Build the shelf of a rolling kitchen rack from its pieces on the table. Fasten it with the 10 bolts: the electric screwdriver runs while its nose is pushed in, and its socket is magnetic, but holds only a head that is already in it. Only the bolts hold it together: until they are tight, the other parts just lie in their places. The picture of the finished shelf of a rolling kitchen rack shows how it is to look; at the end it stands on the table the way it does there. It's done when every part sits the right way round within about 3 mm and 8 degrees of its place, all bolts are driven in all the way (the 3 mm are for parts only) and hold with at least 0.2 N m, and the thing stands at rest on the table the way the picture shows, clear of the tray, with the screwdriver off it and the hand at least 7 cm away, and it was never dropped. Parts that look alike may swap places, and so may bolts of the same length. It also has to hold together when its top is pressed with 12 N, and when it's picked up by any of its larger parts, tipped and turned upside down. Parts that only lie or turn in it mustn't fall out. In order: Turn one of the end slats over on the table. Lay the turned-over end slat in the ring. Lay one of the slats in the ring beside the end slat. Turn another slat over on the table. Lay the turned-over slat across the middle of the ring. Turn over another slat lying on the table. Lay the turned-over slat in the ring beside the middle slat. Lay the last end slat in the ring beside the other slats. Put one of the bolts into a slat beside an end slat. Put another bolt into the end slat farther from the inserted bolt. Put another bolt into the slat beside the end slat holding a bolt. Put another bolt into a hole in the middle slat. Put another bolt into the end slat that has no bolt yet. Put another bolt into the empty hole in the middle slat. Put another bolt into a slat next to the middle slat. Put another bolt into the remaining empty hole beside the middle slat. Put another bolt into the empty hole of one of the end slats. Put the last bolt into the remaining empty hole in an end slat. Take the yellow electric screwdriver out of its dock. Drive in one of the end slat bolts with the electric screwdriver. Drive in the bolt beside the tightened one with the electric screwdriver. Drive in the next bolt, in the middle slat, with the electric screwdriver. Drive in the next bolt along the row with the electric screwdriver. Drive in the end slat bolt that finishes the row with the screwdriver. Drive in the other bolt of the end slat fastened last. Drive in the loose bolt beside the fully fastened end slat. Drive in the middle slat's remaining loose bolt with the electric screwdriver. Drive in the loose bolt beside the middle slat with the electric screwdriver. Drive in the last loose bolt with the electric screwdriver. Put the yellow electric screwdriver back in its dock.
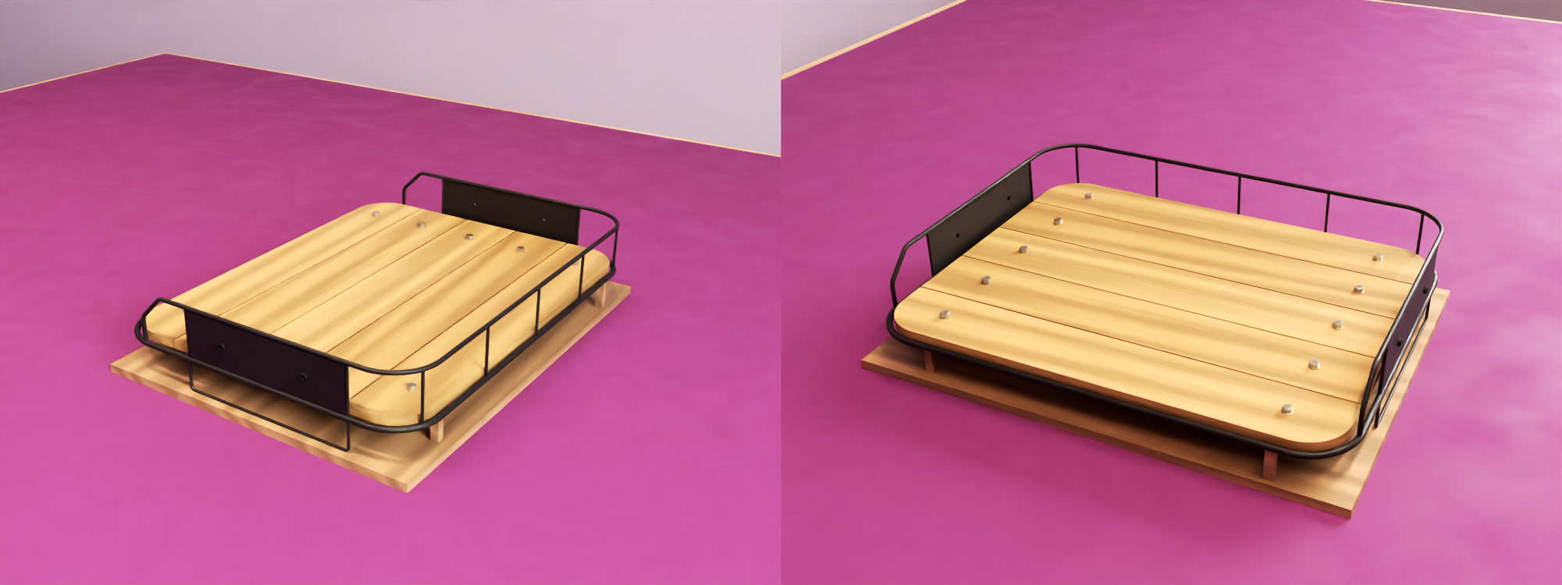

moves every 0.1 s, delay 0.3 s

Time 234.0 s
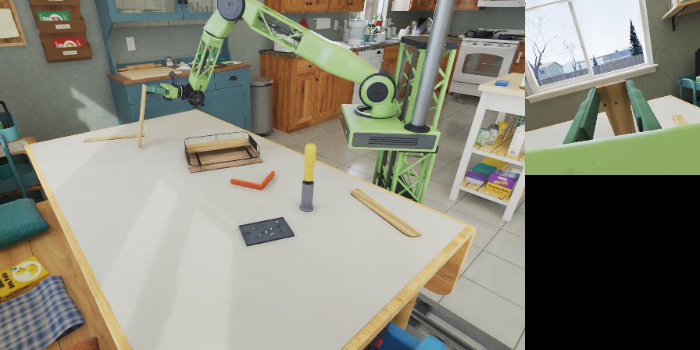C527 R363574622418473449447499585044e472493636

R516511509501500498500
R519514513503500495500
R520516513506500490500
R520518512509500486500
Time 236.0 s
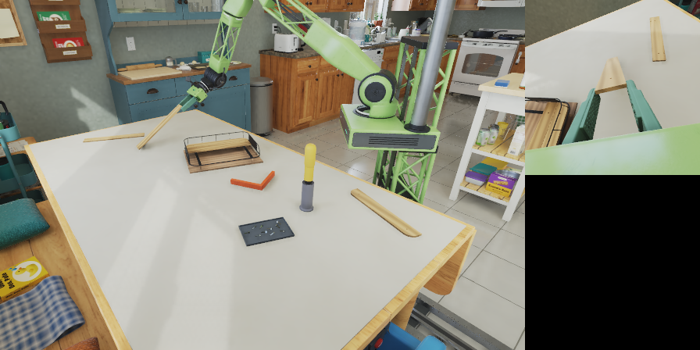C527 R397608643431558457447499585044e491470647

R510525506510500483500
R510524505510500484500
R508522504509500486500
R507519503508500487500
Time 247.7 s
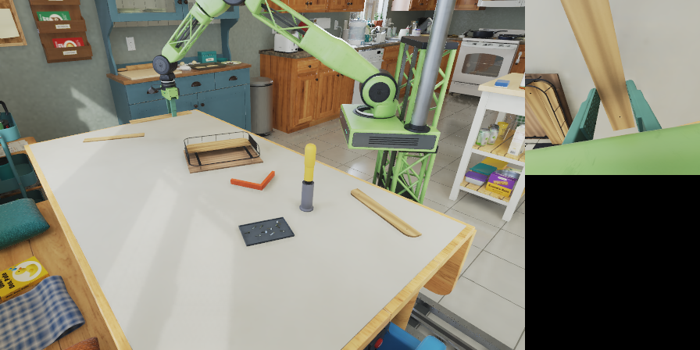C527 R389615639500600502446498584044e476477619

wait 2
B499502500
B493507500
B483515500
B473525499
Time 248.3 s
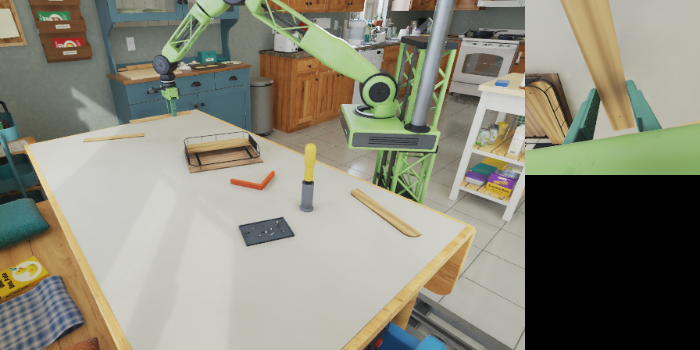C527 R389615639500600502446498584044e476477618

B466533499
B460538499
B456541499
B454543499
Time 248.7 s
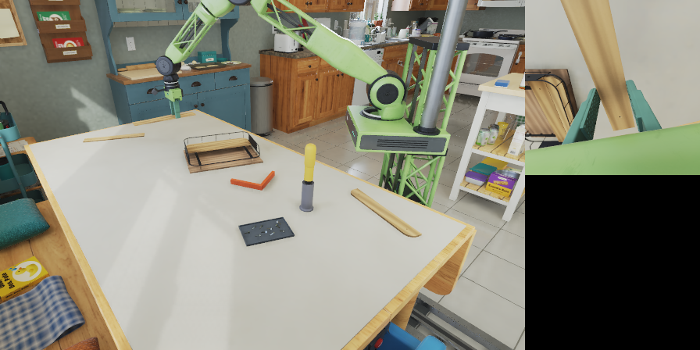C527 R397615631500600502446498584044e482477612

B455542499
B459538499
B465533499
B472527499
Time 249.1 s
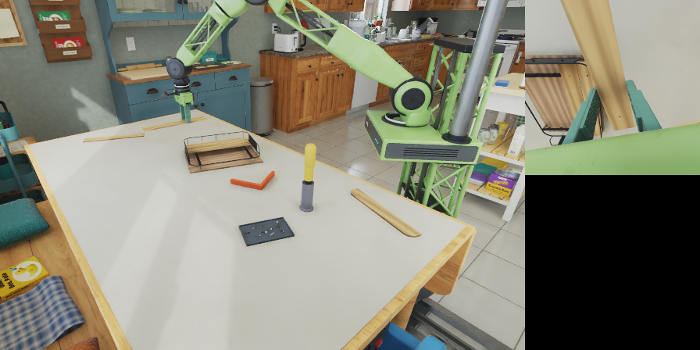C527 R414615611500600502446498584044e498477593

B480518500
B490509500
hold
hold
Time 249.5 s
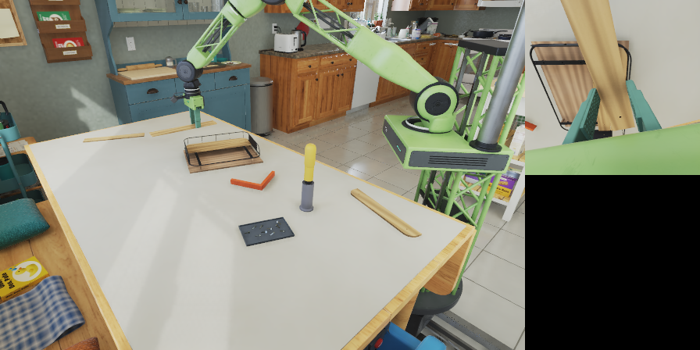C527 R428615595500600502446498584044e514477574

hold
hold
hold
hold
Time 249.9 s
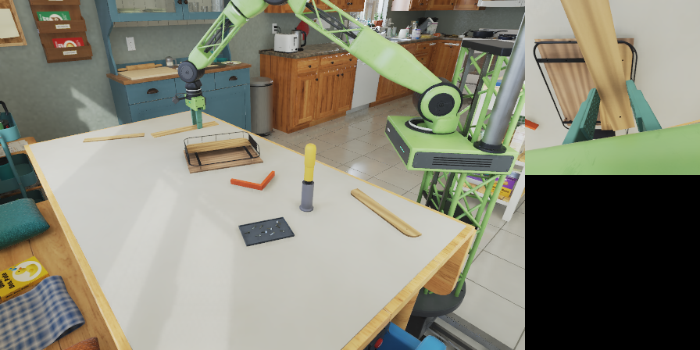C527 R428615595500600502446498584044e514477574

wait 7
R501500500
R509501499501502500500
R519502498502504500500
R532503497503506501500
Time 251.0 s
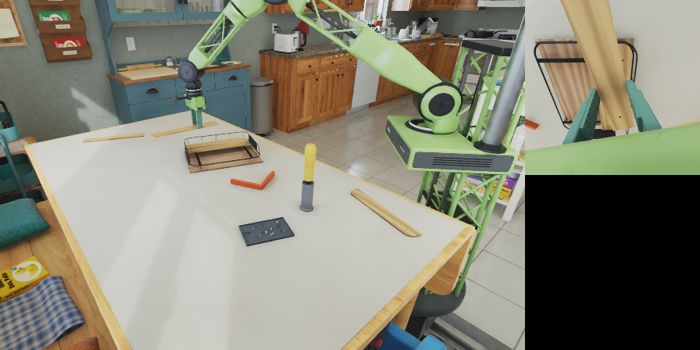C527 R428615595500600502446498584044e514477574

R543505496504509501500
R550506495504510501500
R552507494503509500500
R550508494502508501500
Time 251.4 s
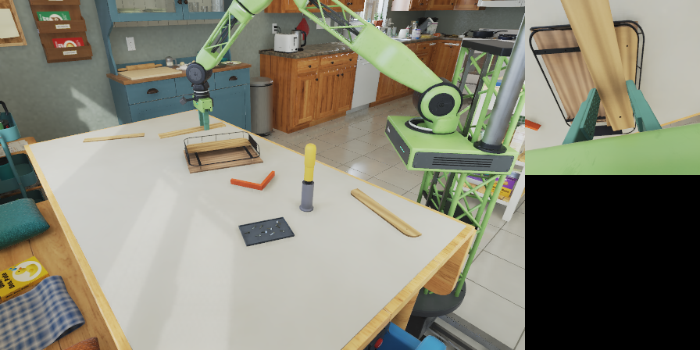C527 R439617594499600506453495588044e517472573

R544509494501508501500
R531512495501506500500
R518517497500503500500
R507516499500501500500
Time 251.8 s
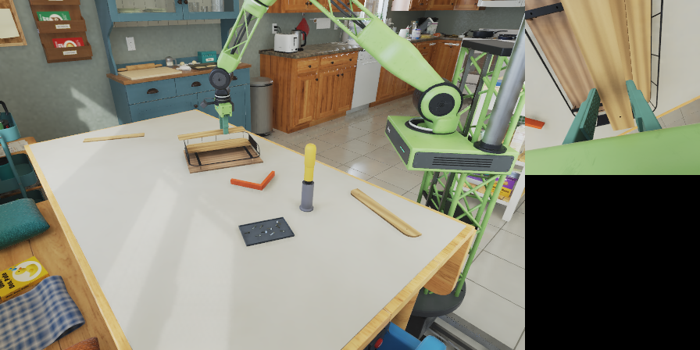C527 R460620592498599510465490593044e525462571

R502511500
hold
R499502500
R500500500
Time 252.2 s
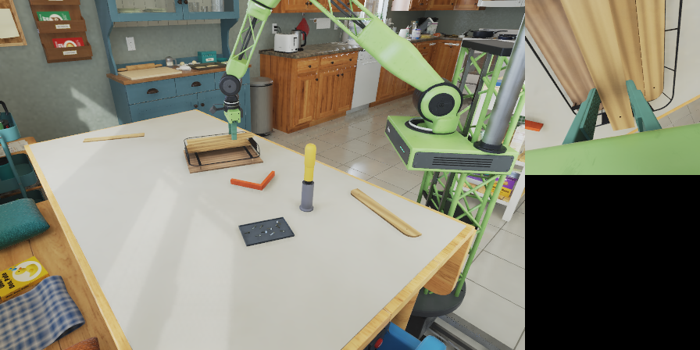C527 R467626591498599510469490595044e525462571

hold
hold
hold
hold
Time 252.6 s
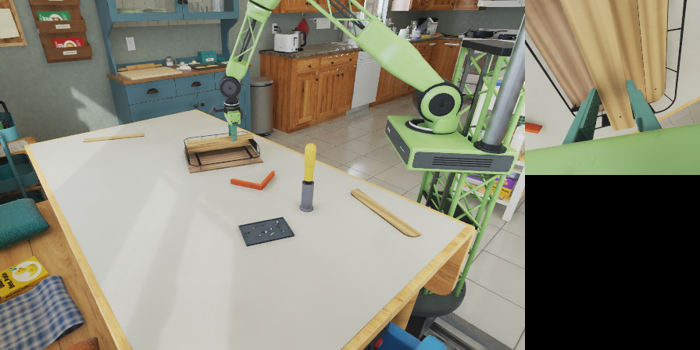C527 R467628590498599510469490594044e524463571

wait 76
R500501500
R499503500
R499507500
R499512500
R500516501
R500518501
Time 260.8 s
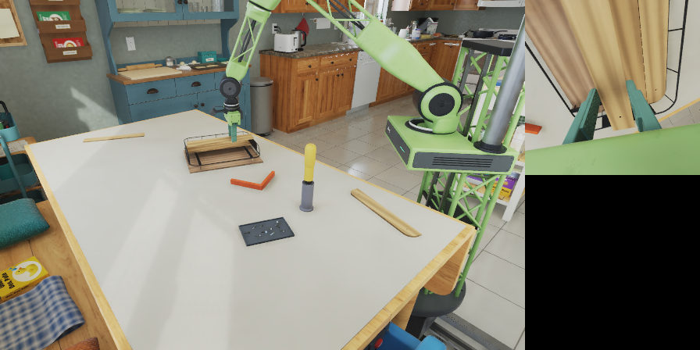C527 R467628590498599510469490594044e523464572

R500515501
R500510500
R500507500
R500504499
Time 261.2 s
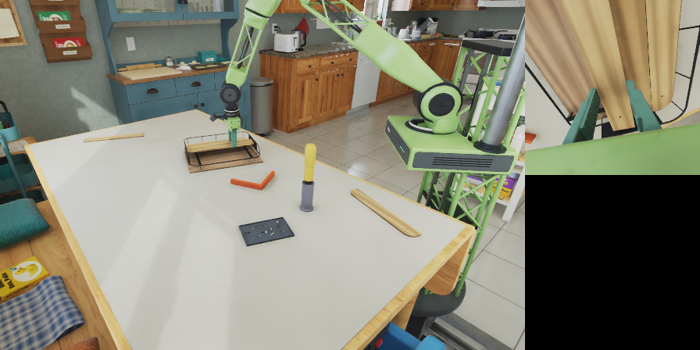C527 R467636591498599510469490594044e519469573

hold
R500500500
hold
hold
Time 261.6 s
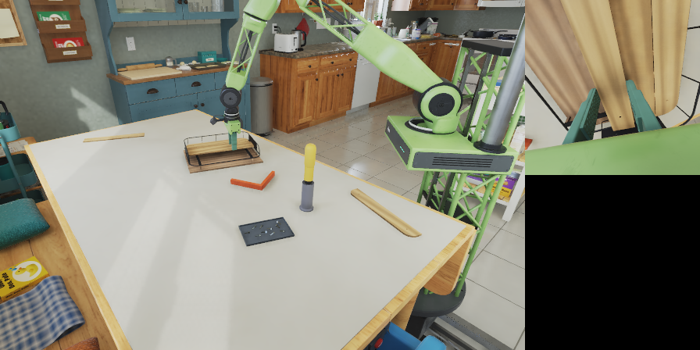C527 R467638590498599510469490594044e518471573

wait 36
R500501500
R500502500
R500503500
R500503500
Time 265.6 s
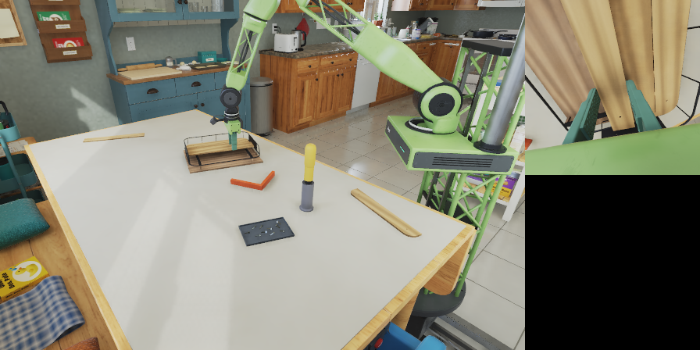C527 R467638591498599510469490594044e518471573

R500502500
R500502500
hold
hold
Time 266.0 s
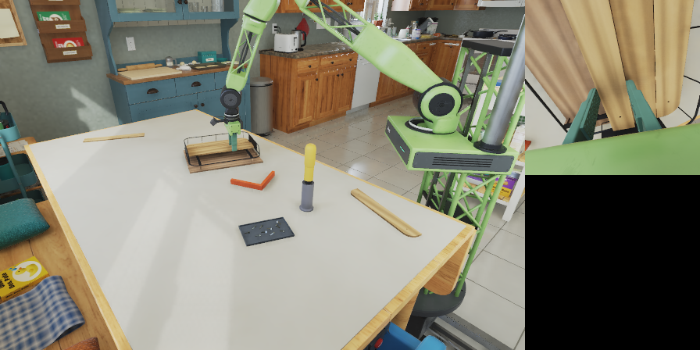C527 R467639590498599510469490594044e518472573

hold
hold
hold
hold
hold
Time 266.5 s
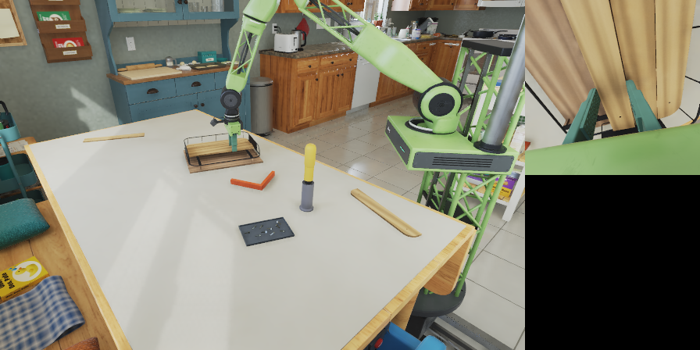C527 R467640590498599510469490594044e518472573

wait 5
R500500500499500500515
R500500500499500500505
hold
R500499500
R500496500
R500490500
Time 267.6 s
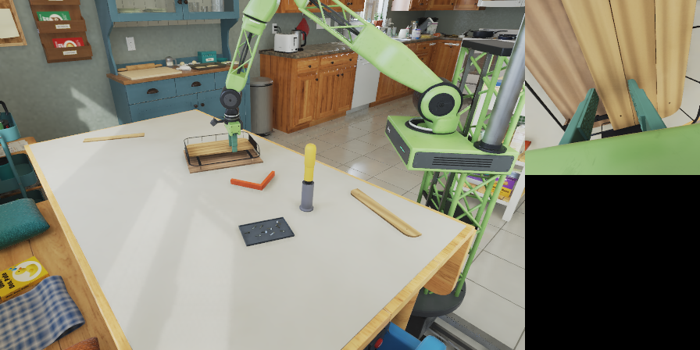C527 R467640590498600509469490595048e518472573

R500483500
R500476501
R501470501500500500505
R501465501499500500500
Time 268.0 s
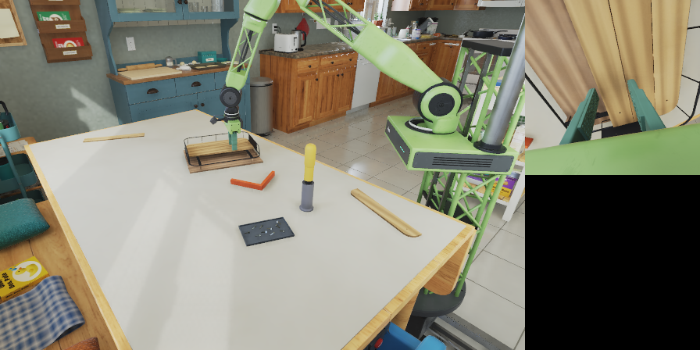C527 R467637590498600509469490595049e519471573

R502461501497500499504
R502461502496500499500
R503462501496500499500
R504468500496500499500
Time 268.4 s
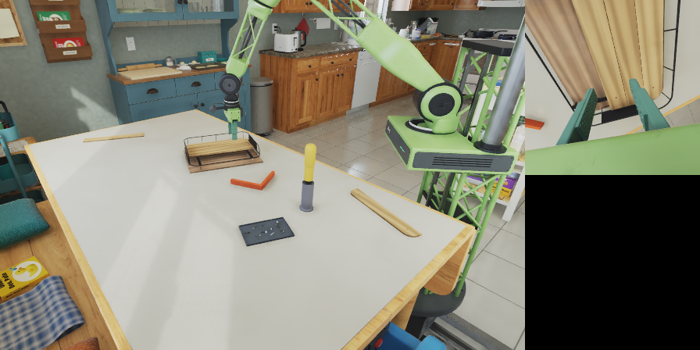C527 R467623591498600508469491595056e525462572

R503476500497500499500
R501487500498500499500
hold
R500500500
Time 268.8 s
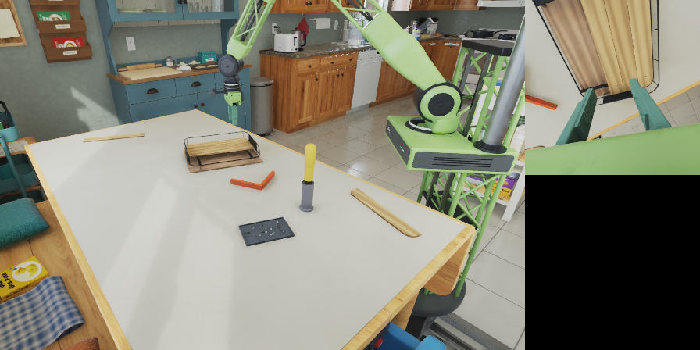C527 R469608591499600503469497595056e534451573

hold
hold
hold
hold
hold
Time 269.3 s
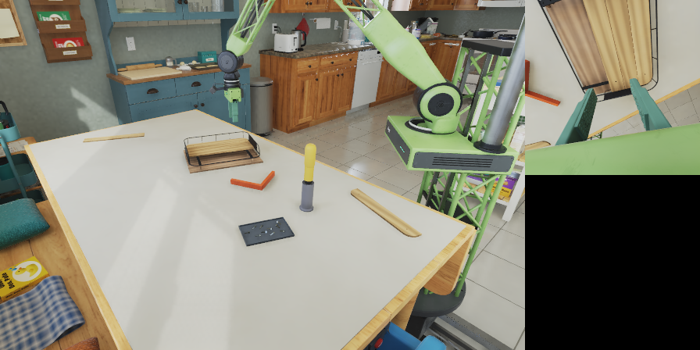C527 R469606591500600502469498595056e536449573

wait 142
B501498500
B505495502
B511491503
B515486504
B520481506
B524477507
B528473508
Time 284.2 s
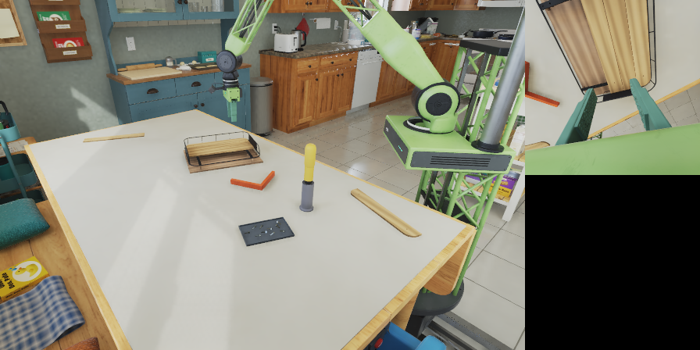C527 R466606593500600502468498595056e533449576

B532469509
B536465511
B539462512
B541458512
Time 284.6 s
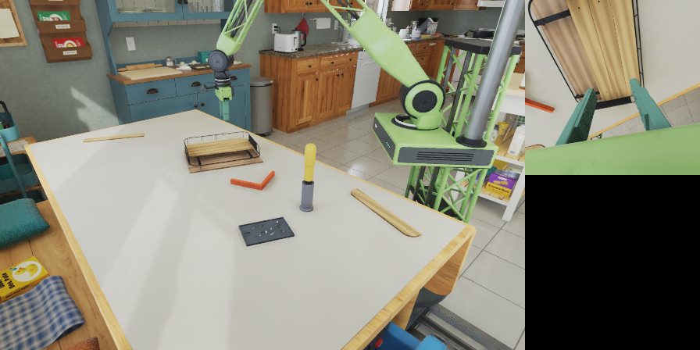C527 R457606599500600502467498594056e525449582

B543455513
B546453513
B547451514
B547448515
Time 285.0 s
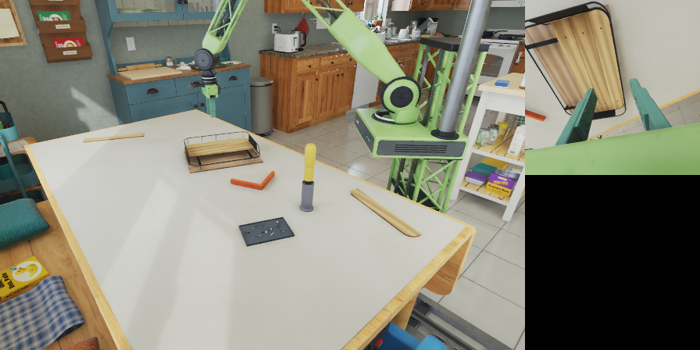C527 R440606610500600502463498593056e509449596

B548446515
B548446515
B547445515
B546444515
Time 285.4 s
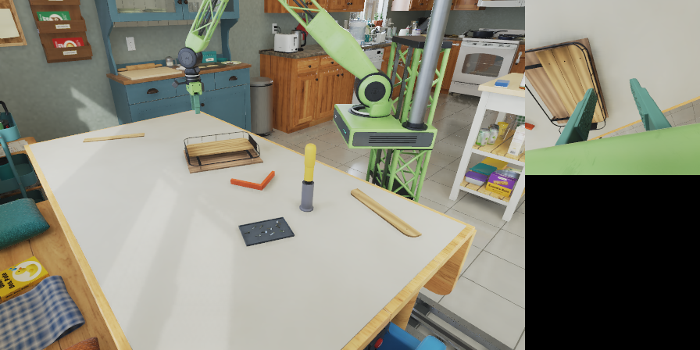C527 R417606626500600502459498591056e483449617

B546445515
B544446515
B541447514
B539449513
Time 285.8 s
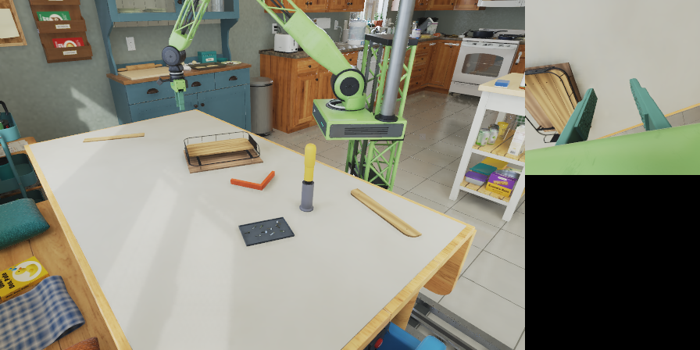C527 R398606639500600502455498589056e468449631

B536451513
B533454512
B531458511
B528461510
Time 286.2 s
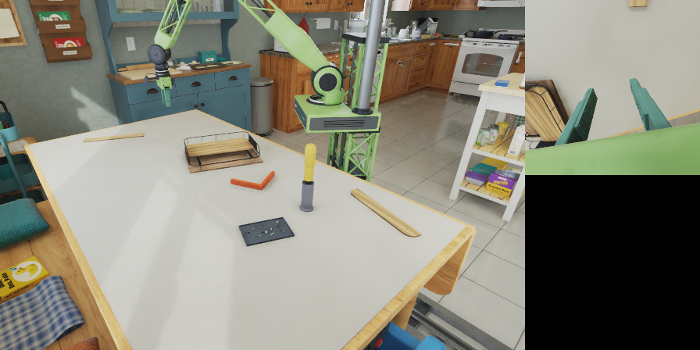C527 R376606654500600502451498587056e444449651

B524465509
B520470508
B517474507
B514479505
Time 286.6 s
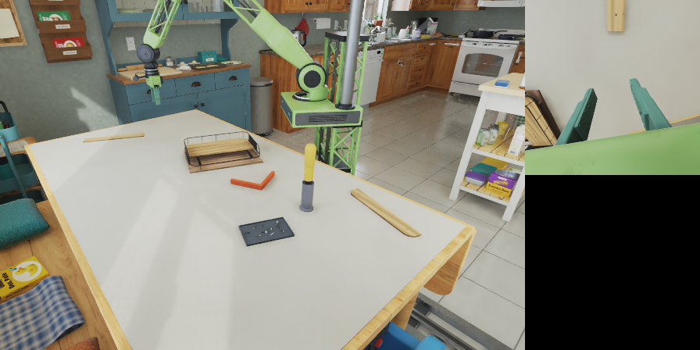C527 R363606663500600502448498586056e433449660

B510485503
B506491502
hold
hold
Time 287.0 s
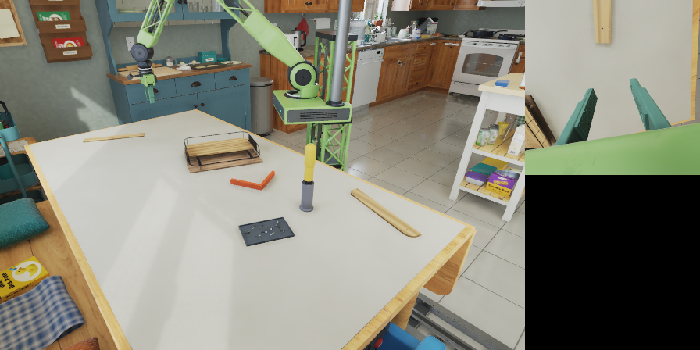C527 R354606670500600502447498585056e424449668

hold
hold
hold
hold
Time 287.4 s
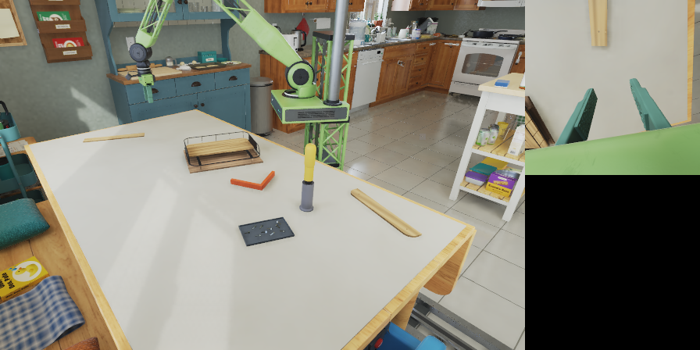C527 R352606671500600502446498584056e422449670

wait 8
R497501499
R489505496500501500500
R478510491500502500500
R467515486500503500500
R459517483500504500500
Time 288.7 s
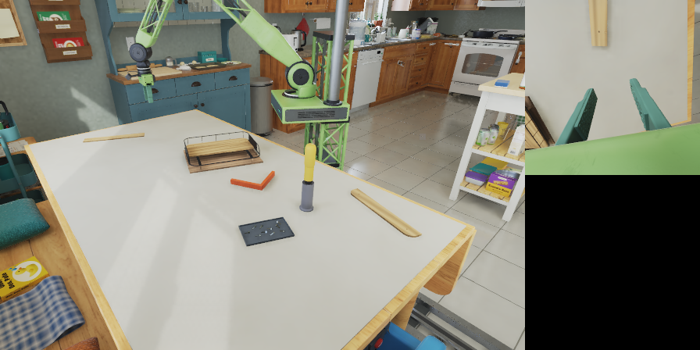C527 R352606671500600502446498584056e422450670

R455518481500505500500
R454518481500505500500
R454518480500504501500
R455518481500504501500
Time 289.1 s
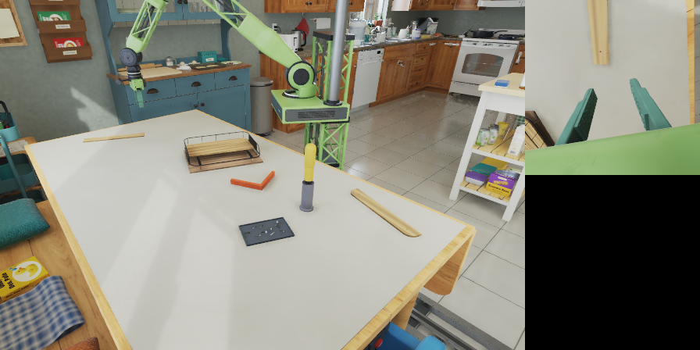C527 R336612664500600502451499587056e410463665

R456519482500505501500
R455520482500505501500
R455519482500504500500
R455518482500504500500
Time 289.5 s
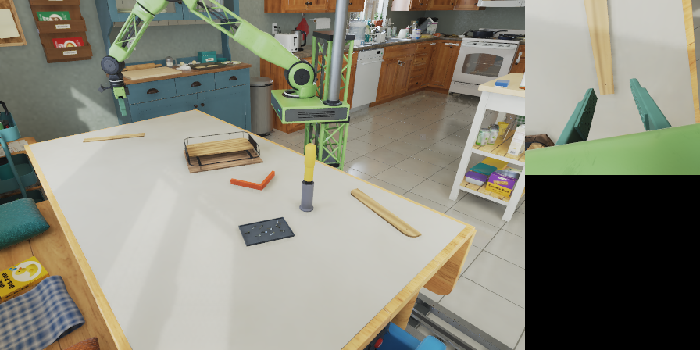C527 R319619657500600502456498590056e402475661

R454519483500505501500
R454519482500505501500
R455519482500504501500
R459520484500504501500
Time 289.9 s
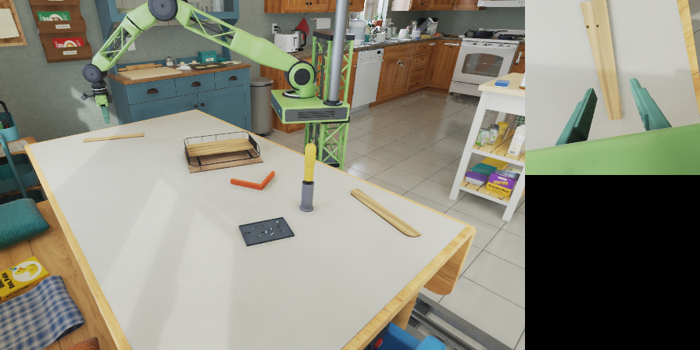C527 R299627649501600502463498593056e392495656

R468521488500503501500
R479521493500502501500
R490516496
R497510499
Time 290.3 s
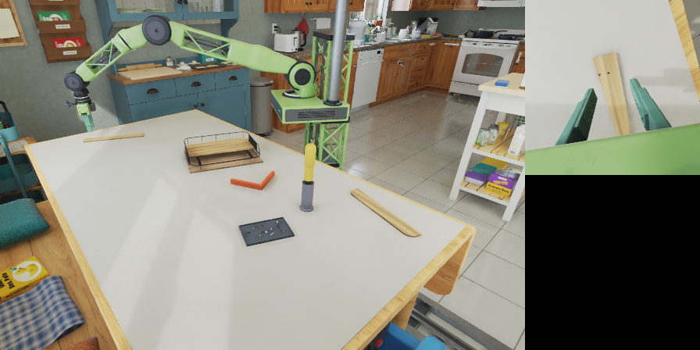C527 R280635641501600503469498595056e383519651

R500504500
hold
hold
R500500500
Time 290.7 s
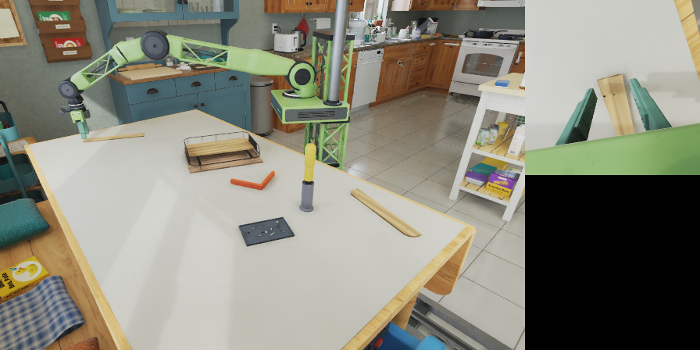C527 R274642639500600503471498596056e380532650

hold
hold
hold
hold
hold
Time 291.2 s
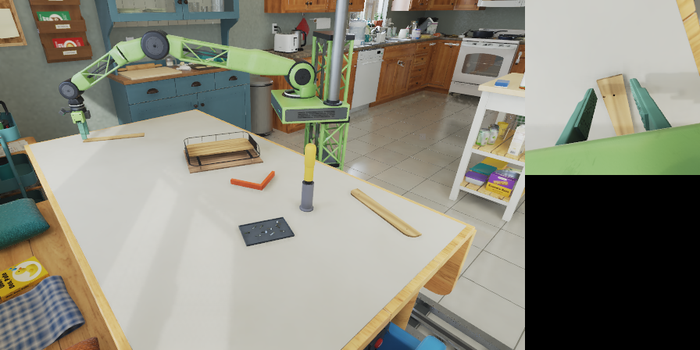C527 R275643639500600503471498596056e380532650

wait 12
R500501499500500500497
R500503499
R500506499500501500500
R500509499
R500510499
R500509499
R500506500
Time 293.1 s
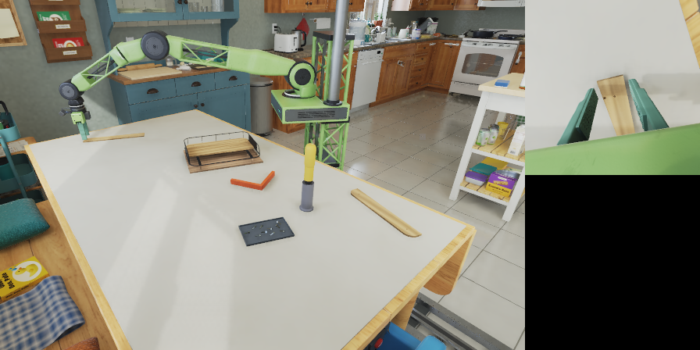C527 R275644639500600503472498596053e380532649

R500504500
R500503500
R500502500500501500460
R500501500500501500460
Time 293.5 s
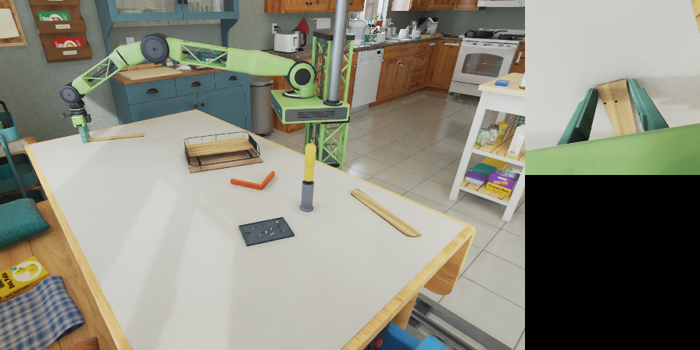C527 R275647639500600502472498596053e379535649

R500501500500500500460
R500500500500500500490
R500500500500500500490
R500500500500500500490
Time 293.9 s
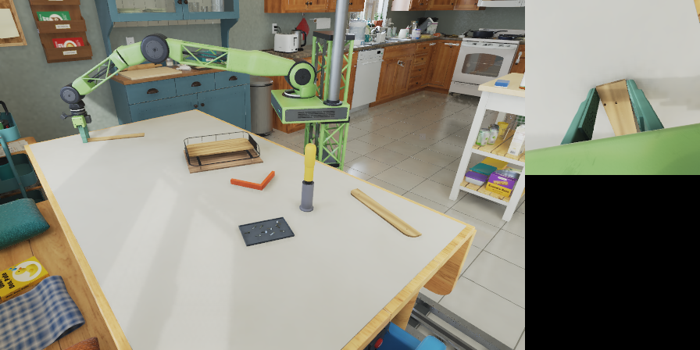C527 R275648639500600502473498596044e379536649

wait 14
R500499500
R500495500499500501500
R500488500499500503500
R500476500498499507500
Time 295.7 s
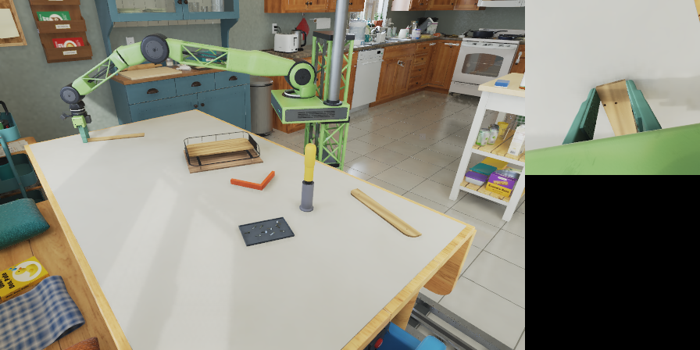C527 R275648639500600502473498596044e379536649

R500467499497499510500
R501459497496497513500
R503459494496495514500
R505459493495494514500
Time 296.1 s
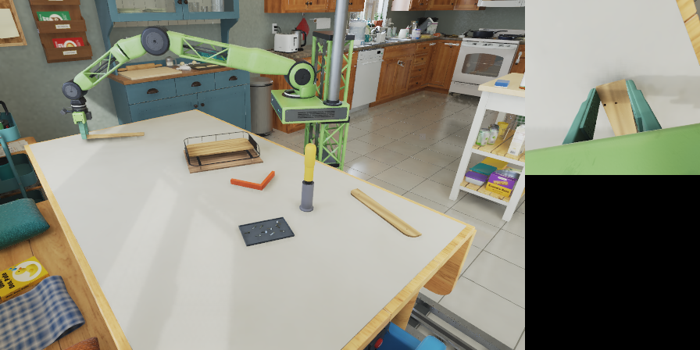C527 R274641638492600500472498596044e381527650

R505460492494493514500
R504462493494492515500
R505465493494492514500
R505472495495493511500
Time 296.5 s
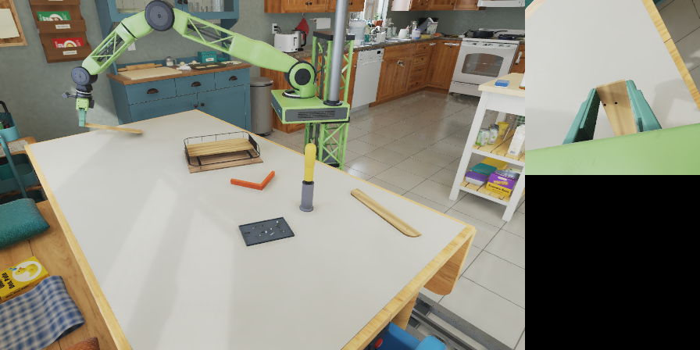C527 R276623635472595491465498594044e389502651

R504478496495495509500
R504480495495495508500
R505480495496495508500
R504481496496495508500
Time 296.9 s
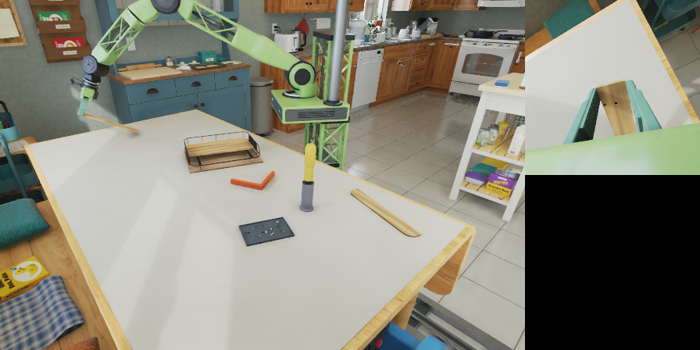C527 R278610633456587479455498589044e397485654

R504483497496496507500
R504483497495496507500
R504481496495495508500
R505481497494494509500
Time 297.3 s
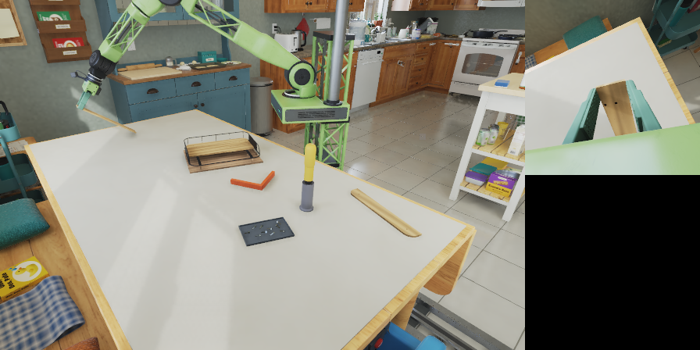C527 R280601631447580470449498586044e401477657

R505481496494494509500
R506477495492493510500
R508475494491492512500
R508476497490492513500
